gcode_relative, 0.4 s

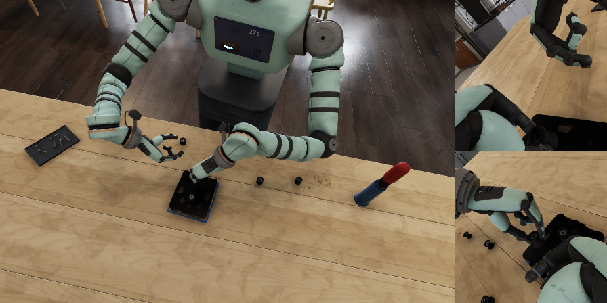R 469 -77 909, -78 51 -37, 62 59 -52, 21, tips 13 16 105, 12 63 106, 6 37 62. L 521 9 858, -5 -21 -98, -81 58 -8, 3, tips 14 -28 104, 13 -49 105, 6 -38 53. Base. Camera 846 158 1554, -53 -12 -84, -32 94 7

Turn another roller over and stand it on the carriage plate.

T1 G91 G1 X-13.3 Y-8.4 Z-9.6 A-3.7 B-10.0 C11.4 S21.1
T2 G91 G1 X-0.2 Y-3.9 Z-24.3 A9.8 B-1.9 C-3.9 S0.0
